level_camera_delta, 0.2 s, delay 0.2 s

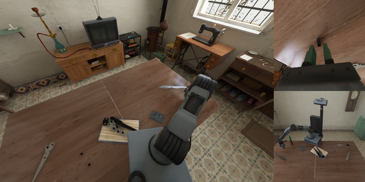R 495 733 519, 0 100 -2, -98 0 -18, 24. Base. Camera 779, 0 78 62, 100 0 0

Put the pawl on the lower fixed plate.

R502518493500503500500 B500500500
